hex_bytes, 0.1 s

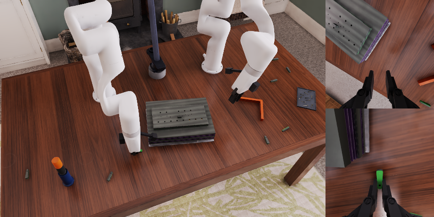R -126 1075 645, 0 100 0, 16 0 -99, 9. L 336 913 824, -29 95 -11, 72 29 63, 26. Camera 1861, 0 77 64, 100 -1 0

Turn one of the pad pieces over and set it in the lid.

8067FA7D280080F81DFEF81C7D081B84381E7BAB57
